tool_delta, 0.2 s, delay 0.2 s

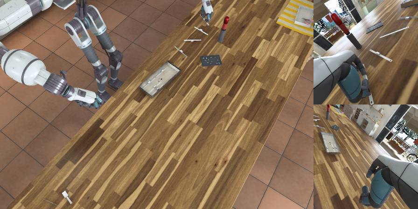R -352 1185 696, 0 100 0, 100 0 -8, 17, tips 25 32 133, 26 85 135, 9 55 93. L 403 1453 1692, 0 100 0, -48 0 88, 4, tips 24 -39 133, 27 -73 136, 8 -55 79. Base. Camera 1469, 0 86 51, 100 0 0

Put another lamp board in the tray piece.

R500500501t500500500i500500500m500499500 L500500468500500500496t501496499i501504498m500500500 B500500500
